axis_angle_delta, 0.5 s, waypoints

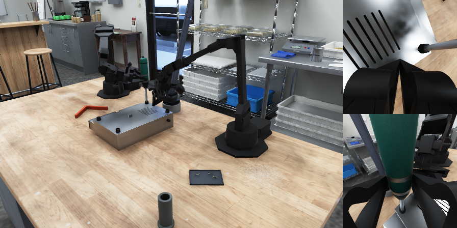R 153 -27 210, -74 60 -30, 64 76 -4, 37. L 150 31 89, 10 -40 -91, -55 -79 29, 0. Camera 943 953 587, -64 -65 -41, -71 71 -2

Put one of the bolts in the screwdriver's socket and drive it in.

right position: -0.1 -0.1 0.3; rotation: 0.73 -0.58 0.35 1.0; gripper: 2.7
left rotation: -0.93 -0.11 0.34 0.1
